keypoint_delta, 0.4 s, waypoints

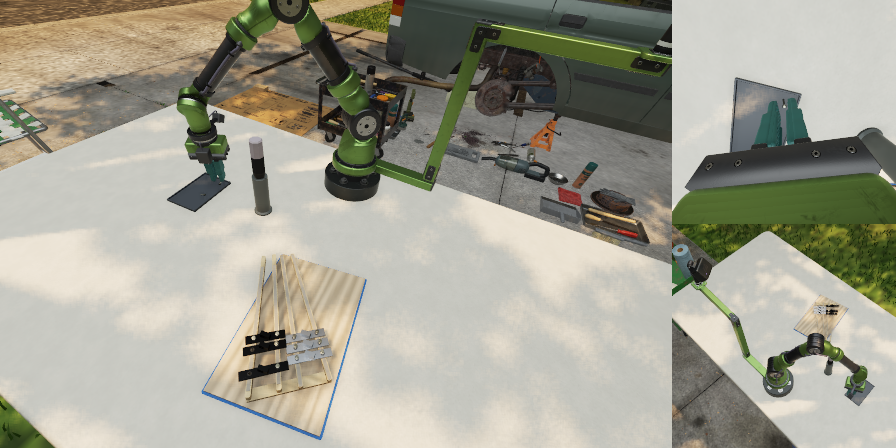R -298 527 719, 5 99 11, 100 -5 1, 13. Camera 562, 6 69 72, 100 -8 0

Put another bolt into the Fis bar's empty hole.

R500518507
